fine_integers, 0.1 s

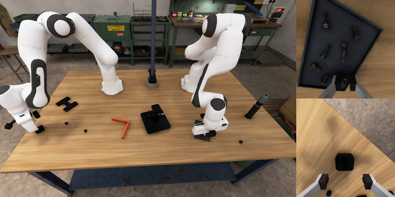R 458 -778 64, 0 -1 -100, -79 -62 1, 65. L 547 312 22, -1 14 -99, -7 99 14, 15. Camera 991 -105 770, -72 5 -69, 6 100 1
45790,-77835,6439,28175,-13712,81,6466,54720,31156,2236,1092,-31232,-2215,1488

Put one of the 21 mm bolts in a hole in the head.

45780,-77852,6439,28175,-13719,83,6466,54724,31150,1836,1085,-31238,-2214,1488
